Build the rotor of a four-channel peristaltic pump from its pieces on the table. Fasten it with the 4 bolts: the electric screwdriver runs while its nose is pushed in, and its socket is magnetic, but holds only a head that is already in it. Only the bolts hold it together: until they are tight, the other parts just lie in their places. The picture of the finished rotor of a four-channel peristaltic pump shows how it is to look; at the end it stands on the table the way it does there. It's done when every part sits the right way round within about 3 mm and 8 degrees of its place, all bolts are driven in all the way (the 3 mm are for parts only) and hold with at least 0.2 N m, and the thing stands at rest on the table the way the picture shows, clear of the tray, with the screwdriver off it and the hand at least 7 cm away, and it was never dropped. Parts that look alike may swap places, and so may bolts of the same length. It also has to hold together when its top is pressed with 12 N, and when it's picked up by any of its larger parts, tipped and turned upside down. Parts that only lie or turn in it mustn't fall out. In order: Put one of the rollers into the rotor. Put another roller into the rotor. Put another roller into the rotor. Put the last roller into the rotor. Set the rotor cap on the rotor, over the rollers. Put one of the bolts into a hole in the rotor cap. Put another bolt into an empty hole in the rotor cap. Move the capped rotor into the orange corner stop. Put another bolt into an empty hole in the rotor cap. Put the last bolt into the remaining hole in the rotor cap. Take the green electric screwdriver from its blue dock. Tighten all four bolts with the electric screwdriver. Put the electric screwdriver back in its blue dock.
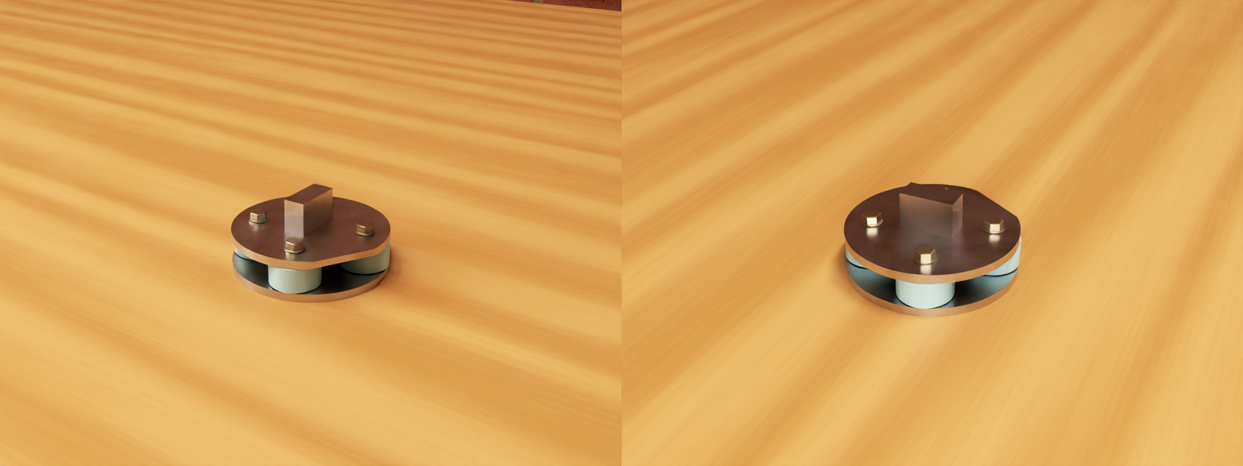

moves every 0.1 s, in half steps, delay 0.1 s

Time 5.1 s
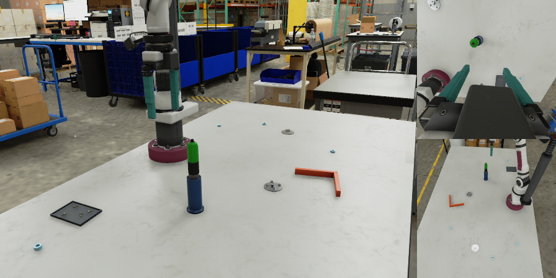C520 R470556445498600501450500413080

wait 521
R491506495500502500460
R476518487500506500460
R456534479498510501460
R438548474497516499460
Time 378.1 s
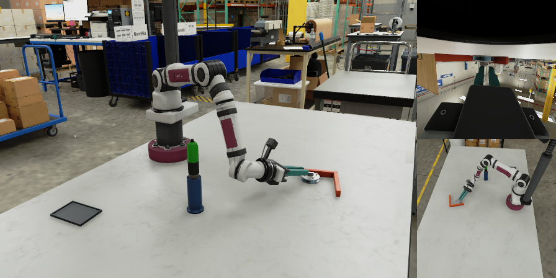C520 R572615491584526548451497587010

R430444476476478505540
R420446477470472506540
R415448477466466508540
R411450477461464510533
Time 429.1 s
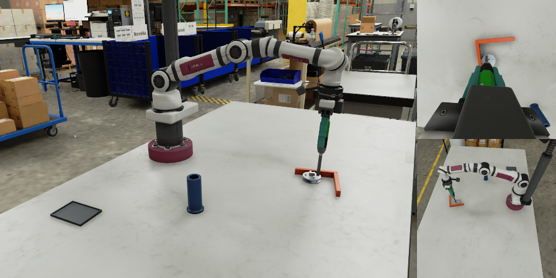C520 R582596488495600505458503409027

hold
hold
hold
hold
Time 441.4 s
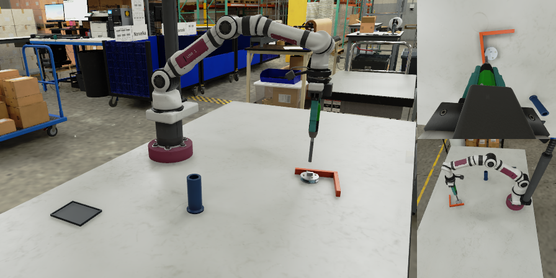C520 R576586493498600501458500409027

R490534503
R494516501
hold
R500498500
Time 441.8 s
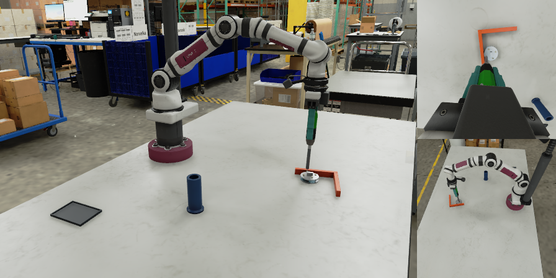C520 R575592494498600501458500409027

hold
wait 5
R500504500
R500514500
R500518500
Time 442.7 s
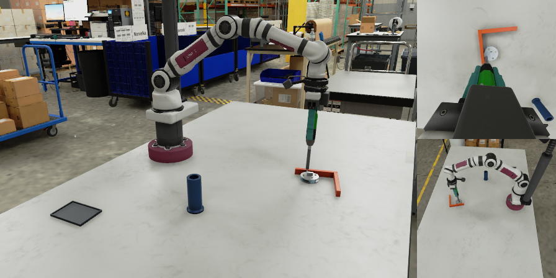C520 R575593494498600501458500409027

R500510500
hold
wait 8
R498506501499500498500
R496508502498500496500
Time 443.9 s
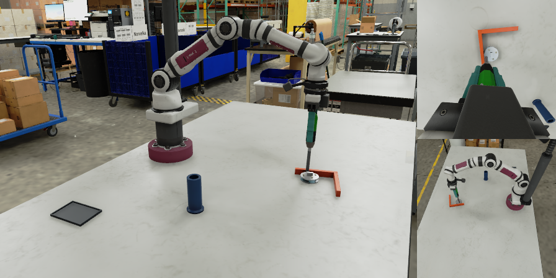C520 R575594494498600502458501409027

R499510503498500496500
R500510500
R500510500
R500510500
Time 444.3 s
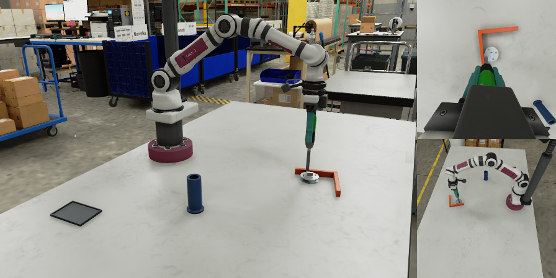C520 R575595494500600500458500409027

hold
R502510499
R504510500
R506510499
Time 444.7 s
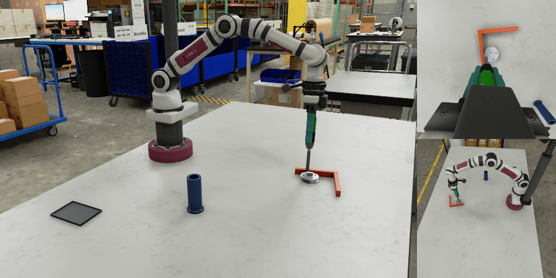C520 R575595494499600501458500409027

R508510498
R511512495
R513512494502498495500
R514512493
